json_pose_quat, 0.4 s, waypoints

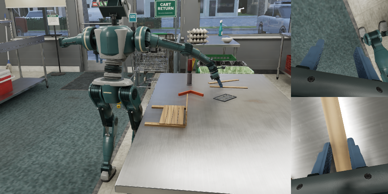R 390 -756 15, 4 -47 -88, -100 -9 0, 30. L 375 336 172, 0 -1 -100, -50 -87 0, 56. Base. Camera -1799 -848 631, 90 31 -32, 32 -95 -2
{"right": {"position": [0.390, -0.756, 0.015], "rotation": [0.166, 0.715, -0.655, 0.179], "gripper": 0.030}, "left": {"position": [0.375, 0.336, 0.172], "rotation": [0.003, 0.966, -0.258, 0.001], "gripper": 0.056}, "base": [0.000, 0.000, 0.000]}

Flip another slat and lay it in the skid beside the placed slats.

{"right": {"position": [0.392, -0.756, 0.034], "rotation": [0.164, 0.714, -0.657, 0.180], "gripper": 0.000}, "left": {"rotation": [0.002, 0.966, -0.258, 0.000]}}
